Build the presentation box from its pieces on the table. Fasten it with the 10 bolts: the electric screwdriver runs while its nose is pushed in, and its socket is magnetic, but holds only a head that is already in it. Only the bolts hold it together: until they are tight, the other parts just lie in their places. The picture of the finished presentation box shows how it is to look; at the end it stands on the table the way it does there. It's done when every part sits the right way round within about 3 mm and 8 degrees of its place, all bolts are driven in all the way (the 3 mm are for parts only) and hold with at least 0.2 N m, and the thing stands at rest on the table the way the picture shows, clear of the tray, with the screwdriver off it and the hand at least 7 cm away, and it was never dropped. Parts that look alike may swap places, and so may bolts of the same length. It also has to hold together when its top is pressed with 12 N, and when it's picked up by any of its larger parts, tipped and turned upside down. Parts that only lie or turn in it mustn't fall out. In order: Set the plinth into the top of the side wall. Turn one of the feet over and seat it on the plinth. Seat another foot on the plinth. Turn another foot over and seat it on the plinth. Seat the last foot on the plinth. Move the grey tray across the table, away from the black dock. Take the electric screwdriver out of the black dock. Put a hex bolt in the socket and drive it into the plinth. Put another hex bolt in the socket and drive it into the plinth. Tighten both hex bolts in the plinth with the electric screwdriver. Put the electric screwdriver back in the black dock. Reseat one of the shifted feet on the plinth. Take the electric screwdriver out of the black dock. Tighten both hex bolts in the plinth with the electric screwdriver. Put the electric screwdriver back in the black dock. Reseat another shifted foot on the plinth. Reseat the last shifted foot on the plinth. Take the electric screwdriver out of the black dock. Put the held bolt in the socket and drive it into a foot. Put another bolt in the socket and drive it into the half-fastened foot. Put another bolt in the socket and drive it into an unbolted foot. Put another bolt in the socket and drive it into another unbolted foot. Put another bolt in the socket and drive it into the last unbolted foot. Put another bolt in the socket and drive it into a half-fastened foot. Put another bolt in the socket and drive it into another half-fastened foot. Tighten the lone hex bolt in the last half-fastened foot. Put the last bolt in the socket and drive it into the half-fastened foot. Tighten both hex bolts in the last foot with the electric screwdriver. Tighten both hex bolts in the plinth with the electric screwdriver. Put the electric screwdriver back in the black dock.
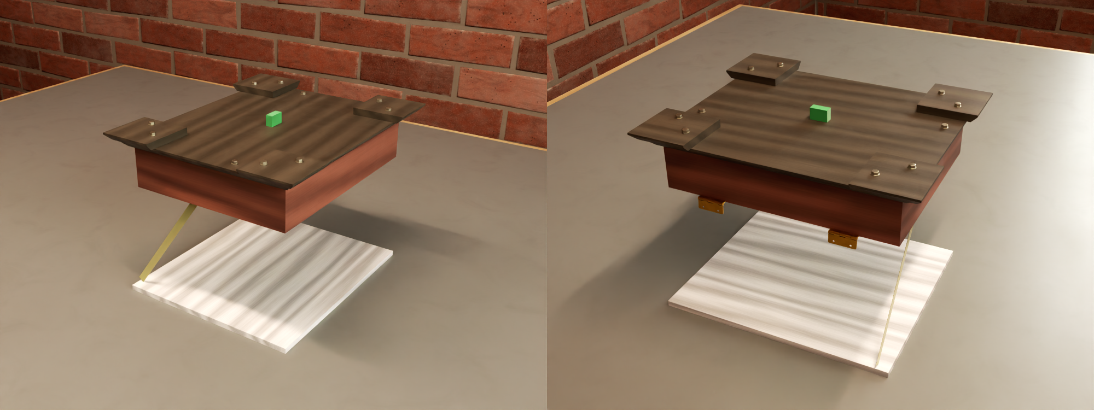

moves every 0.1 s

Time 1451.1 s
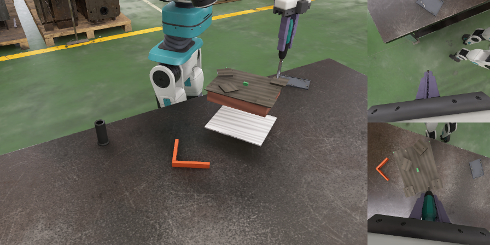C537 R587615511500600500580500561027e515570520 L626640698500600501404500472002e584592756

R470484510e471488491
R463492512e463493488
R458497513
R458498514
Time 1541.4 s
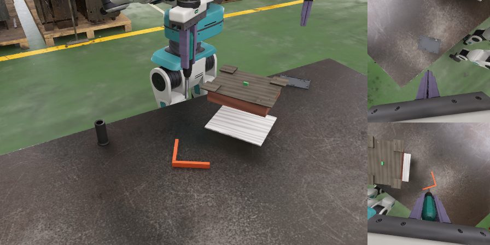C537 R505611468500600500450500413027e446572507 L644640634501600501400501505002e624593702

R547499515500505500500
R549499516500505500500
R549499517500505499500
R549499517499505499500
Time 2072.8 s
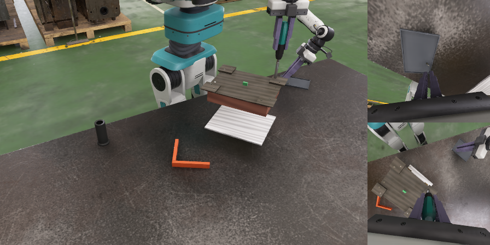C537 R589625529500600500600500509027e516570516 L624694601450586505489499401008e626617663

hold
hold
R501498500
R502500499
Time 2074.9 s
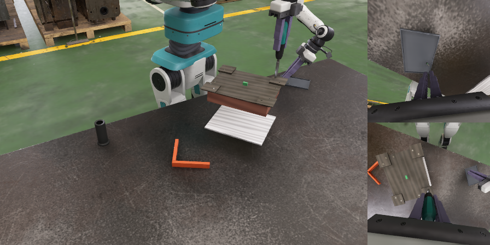C537 R589624529501600500574500567027e515571516 L624694601450586505489499401008e626617663

R499503498500474501500
R499503498499474501500
R499503498499475500500
R500503498499475500500
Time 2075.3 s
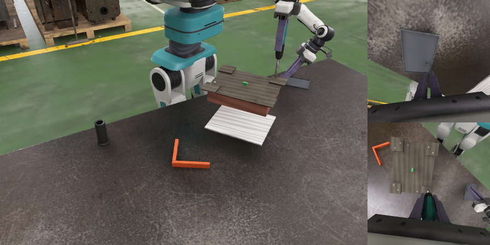C537 R588624528501600500544500590027e515572515 L624694601450586505489499401008e626617663

R500503498500478500500
R500503498500483501500
R500504499499490500500
R499504499499496500500
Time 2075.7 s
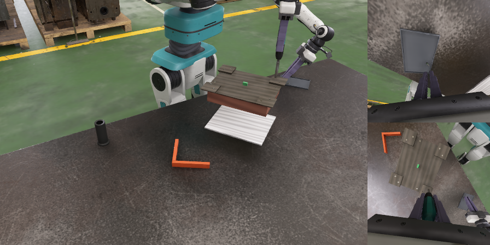C537 R588625528501600500524500597027e515572515 L624694601450586505489499401008e626617663

hold
R500503500
hold
hold
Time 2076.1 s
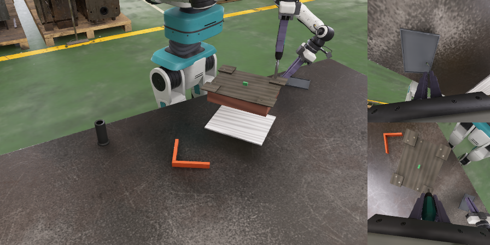C537 R588625528500600499523501597027e515572515 L624694601450586505489499401008e626617663

R501502501
R501501500
R501499501
R501499500
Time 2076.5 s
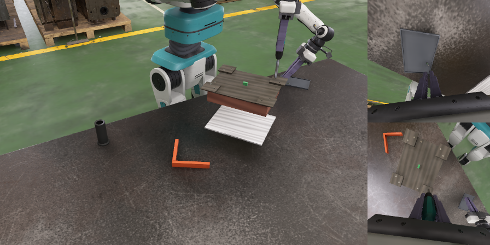C537 R588624528500600499523501597027e515572515 L624694601450586505489499401008e626617663

R500499500
R500499501
R500499502
hold
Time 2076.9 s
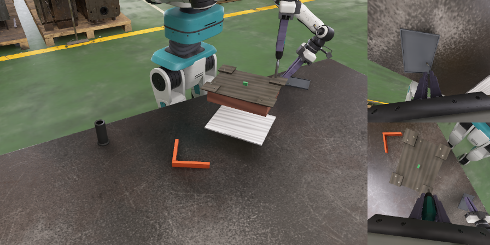C537 R588624528500600500523500597027e515572515 L624694601450586505489499401008e626617663

R500500501
hold
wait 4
R500502500
R500503501500504500500
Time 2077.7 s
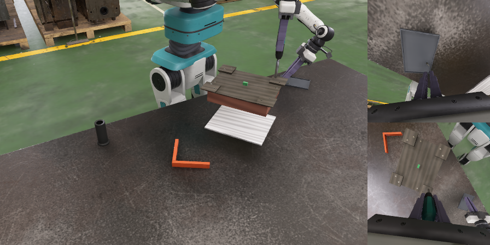C537 R588624528500600499524501597027e515572515 L624694601450586505489499401008e626617663

R501503502500515500500
R501503502501523500500
R501503502501525500500
R500503502501525500500
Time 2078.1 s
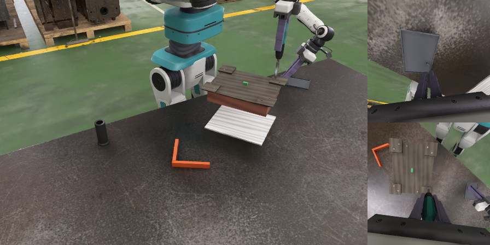C537 R589624529500600499554501584027e516572516 L624694601450586505489499401008e626617663

R500502501501525500500
R500502500501525500500
R500502500500525500500
R501502500500526500500
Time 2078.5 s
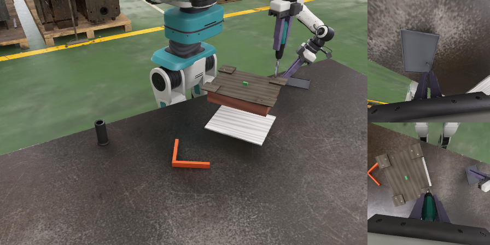C537 R589624529501600499581500558027e516571516 L624694601450586505489499401008e626617663

R502502500500526501500
R502502500501525501500e502496502
R501502501501525500500
R501502501500523499500
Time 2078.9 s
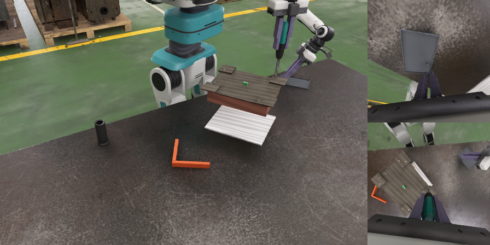C537 R589624529500600499597500524027e516570517 L624694601450586505489499401008e626617663

R501503500500519500500
R500503499500513500500
R500503499500506500500
hold
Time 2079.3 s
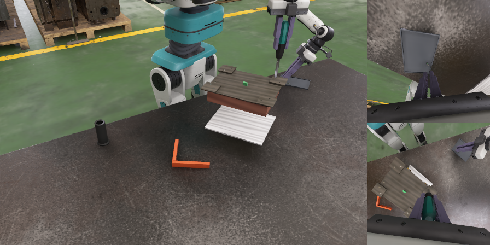C537 R590624529500600499600500509027e516570517 L624694601450586505489499401008e626617663

hold
hold
hold
R500502500
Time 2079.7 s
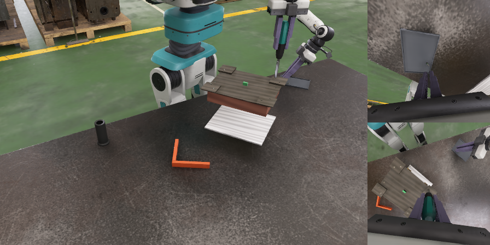C537 R590624529500600499600500508027e517570517 L624694601450586505489499401008e626617663

R500501500
R500499500
R500498500
R500497499
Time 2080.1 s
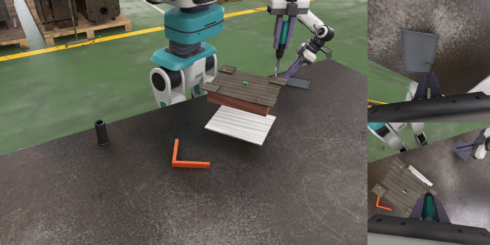C537 R590624529500600499600501508027e517569517 L624694601450586505489499401008e626617663

R499497499
R499499499
hold
hold
R500500500
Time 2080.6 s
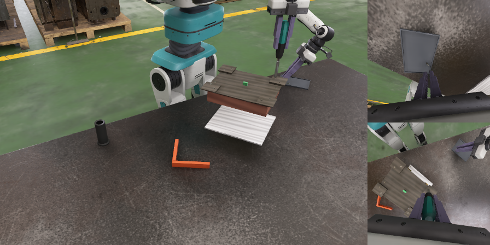C537 R589624529500600499600500508027e516569517 L624694601450586505489499401008e626617663

hold
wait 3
R500501500
R500502500500497500500
R499502500500488500500
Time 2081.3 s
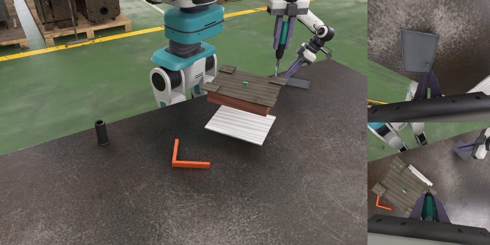C537 R589624529500600499599500510027e516570517 L624694601450586505489499401008e626617663

R498503500500479500500
R498503500501475500500
R498503500501475500500
R498503500500475500500
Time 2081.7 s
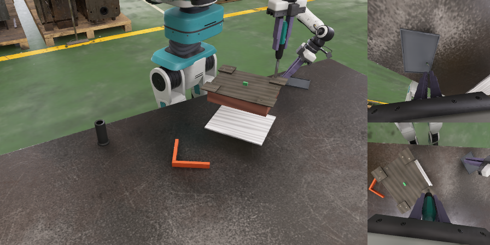C537 R589624529501600499590500543027e515570516 L624694601450586505489499401008e626617663

R498503500500474501500
R498503499500474501500
R498503498501475501500
R499502498501475501500
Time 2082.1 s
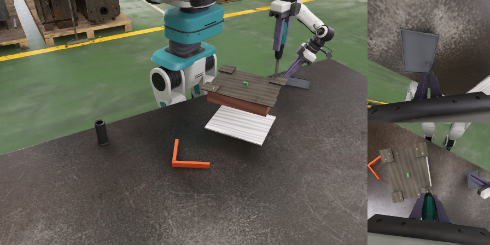C537 R588625529501600499567500574027e515571515 L624694601450586505489499401008e626617663

R499502499500475501500
R499502500500475501500
R499503500500476501500
R499503500500480500500
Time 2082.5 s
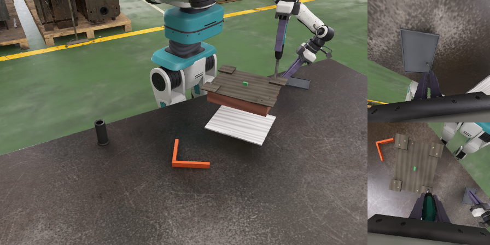C537 R588624528500600499535500594027e515572515 L624694601450586505489499401008e626617663

R499503500500486500500
hold
R500503500501498501500
hold
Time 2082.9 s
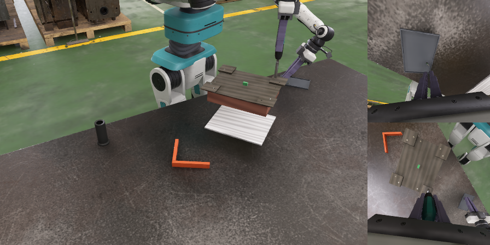C537 R588625528501600499523500597027e515572515 L624694601450586505489499401008e626617663

hold
hold
hold
hold
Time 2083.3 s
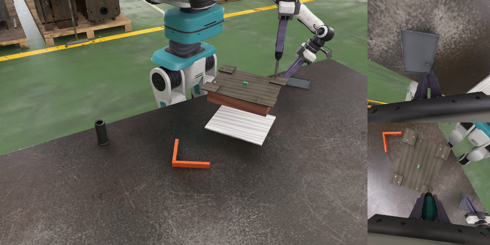C537 R588625528501600499523500597027e515572515 L624694601450586505489499401008e626617663

hold
hold
hold
hold
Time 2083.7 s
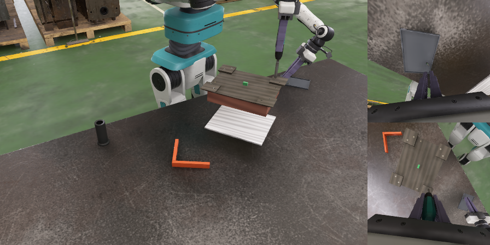C537 R588625528501600500523500597027e515572515 L624694601450586505489499401008e626617663

hold
hold
hold
hold
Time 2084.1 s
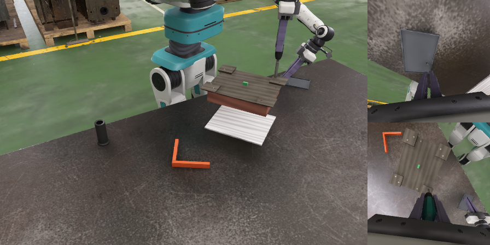C537 R588625528501600499523500597027e515572515 L624694601450586505489499401008e626617663

hold
hold
hold
hold
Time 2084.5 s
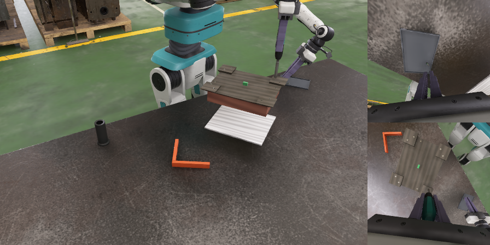C537 R588625528501600499523500597027e515572515 L624694601450586505489499401008e626617663

hold
hold
hold
hold
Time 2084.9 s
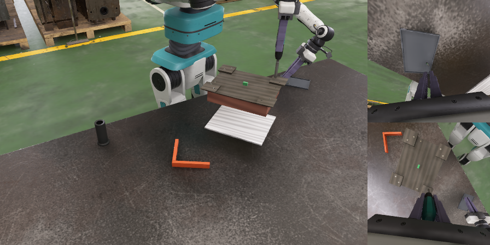C537 R588625528501600499523500597027e515572515 L624694601450586505489499401008e626617663

hold
hold
hold
hold
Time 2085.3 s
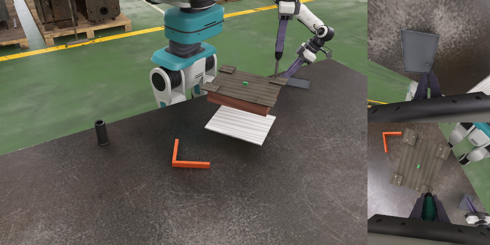C537 R588625528501600499523500597027e515572515 L624694601450586505489499401008e626617663

hold
hold
hold
hold
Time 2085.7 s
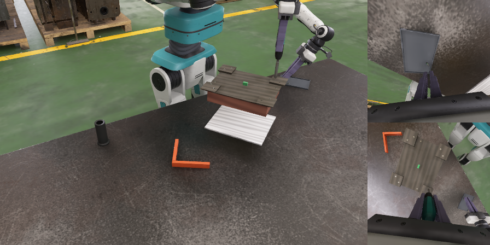C537 R588625528501600499523500597027e515572515 L624694601450586505489499401008e626617663

hold
hold
hold
hold
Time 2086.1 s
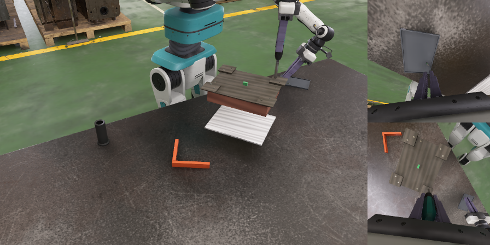C537 R588625528500600500523500597027e515572515 L624694601450586505489499401008e626617663

hold
hold
hold
hold
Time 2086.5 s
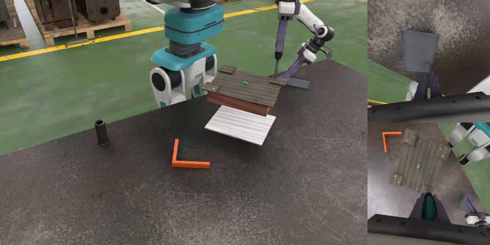C537 R588625528500600500523500597027e515572515 L624694601450586505489499401008e626617663

hold
hold
hold
hold
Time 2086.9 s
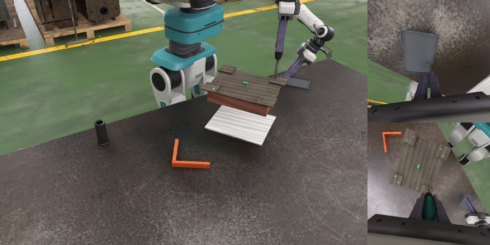C537 R588625528500600500523500597027e515572515 L624694601450586505489499401008e626617663

hold
hold
hold
R500501501
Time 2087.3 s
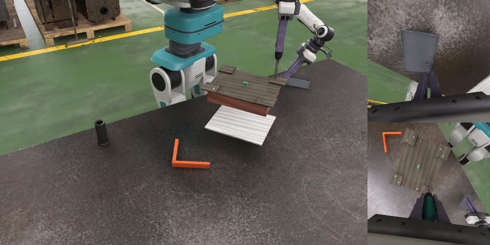C537 R588625528500600500523500597027e515572515 L624694601450586505489499401008e626617663

R500499501
R500497501
R500495500
R501495500
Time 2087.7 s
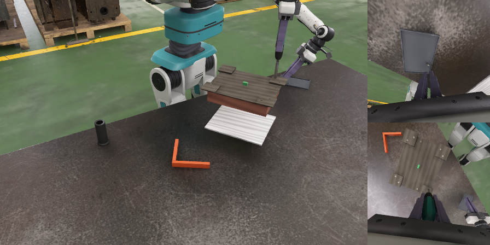C537 R588624528500600500523500597027e515572515 L624694601450586505489499401008e626617663

R503496500500500501500
R504499499
R505500498500500501500
R505499498500500501500
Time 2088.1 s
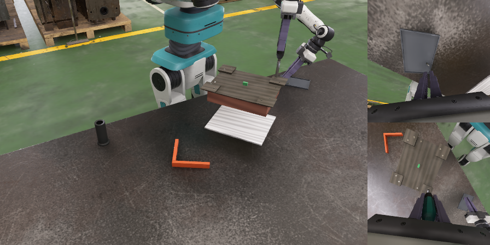C537 R589624528498600500523500597027e517571517 L624694601450586505489499401008e626617663

R504499499500500501500
R504499498500500501500
R504500498500500501500
R504499499500500501500
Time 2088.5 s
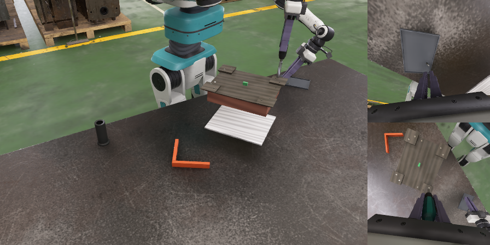C537 R591624527497600501523500597027e520571519 L624694601450586505489499401008e626617663

hold
R501499500
hold
hold
hold
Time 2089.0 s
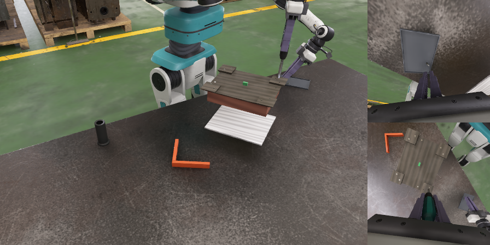C537 R592624527496600501523500597027e521571520 L624694601450586505489499401008e626617663

hold
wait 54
R499500501
R498500501
R496500501
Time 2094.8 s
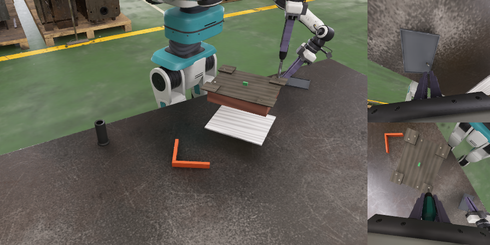C537 R591624527496600500523500597027e521571519 L624694601450586505489499401008e626617663

R496499502
R496499502
R495499502501500501500
R496499502
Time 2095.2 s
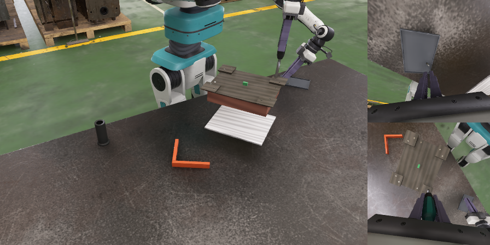C537 R590624528496600501523500597027e519571518 L624694601450586505489499401008e626617663

R497500501
hold
hold
hold
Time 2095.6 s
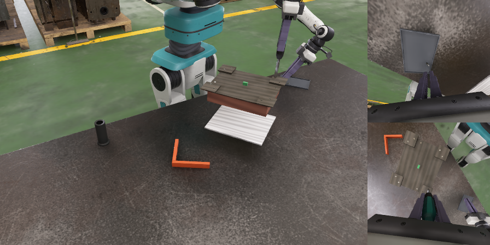C537 R589624528496600501523500597027e518571518 L624694601450586505489499401008e626617663

hold
hold
hold
hold
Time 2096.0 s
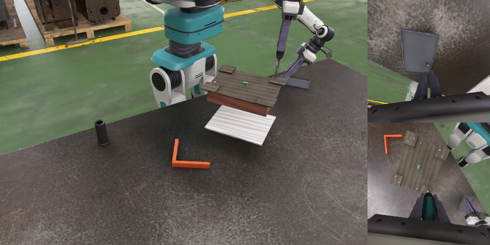C537 R589624528496600501523500597027e518571518 L624694601450586505489499401008e626617663

R500501499
R500502499500503500500
R501503501500510500500
R500504502500514500500
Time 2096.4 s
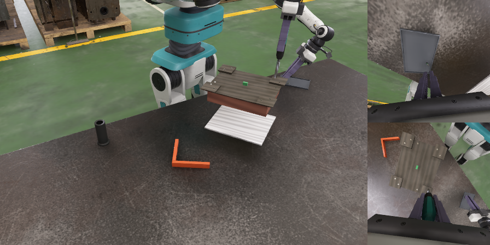C537 R589624528496600501532500595027e519571518 L624694601450586505489499401008e626617663

R500503501500516500500
R499503500501516500500
R498502500501516500500
R499502500501516501500
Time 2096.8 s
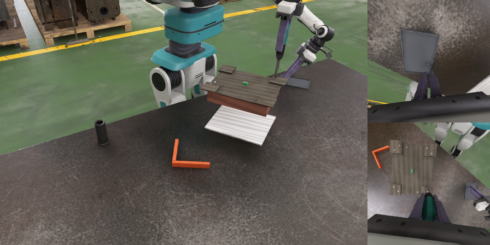C537 R589624528497600502554500584027e518572517 L624694601450586505489499401008e626617663

R500502499500516501500
R500503500500516501500
R500503500500516501500
R501503501500516500500
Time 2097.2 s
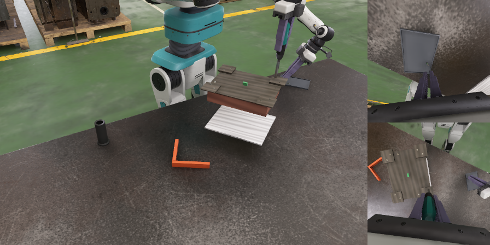C537 R589624528497600503573500569027e518571517 L624694601450586505489499401008e626617663

R500503502500516500500
R500503502501516500500
R500502501501516500500
R500502500501516500500
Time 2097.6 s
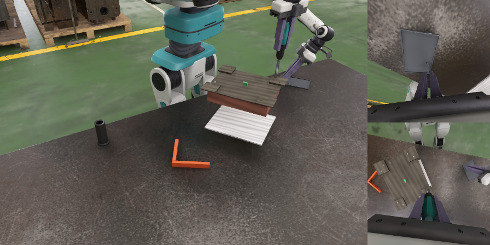C537 R590624528498600503587500549027e517571517 L624694601450586505489499401008e626617663

R500502499501516500500
R500503499501516501500
R501503499500516501500
R501503500500516501500
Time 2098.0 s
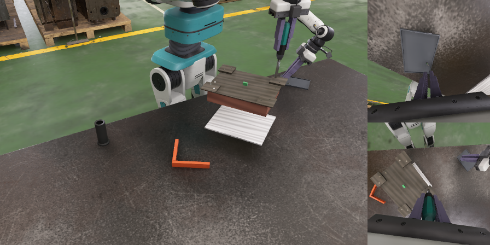C537 R590624528499600504596500527027e517571517 L624694601450586505489499401008e626617663

R500502501500516500500
R500502501500518500500
R500503500500520500500e497497499
R500503500500518500500
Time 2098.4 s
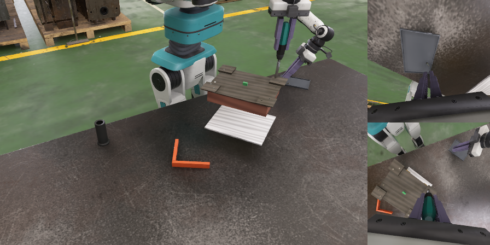C537 R590624528500600504600500499027e516570516 L624694601450586505489499401008e626617663

R500503500501510500500
hold
hold
hold
